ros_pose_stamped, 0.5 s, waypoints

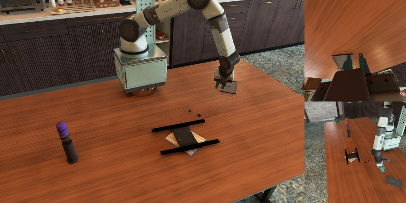R 242 394 833, -35 19 -92, -52 -85 3, 24. Camera 1099 -329 1505, -76 28 -59, 35 94 -1
pose: {position: {x: 0.2419, y: 0.3944, z: 0.8326}, orientation: {x: -0.942, y: 0.268, z: 0.200, w: 0.042}}
gripper: {position: 0.0242}

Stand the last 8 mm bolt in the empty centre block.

pose: {position: {x: 0.2237, y: 0.4328, z: 0.8288}, orientation: {x: -0.839, y: 0.531, z: 0.106, w: 0.054}}
gripper: {position: 0.0212}
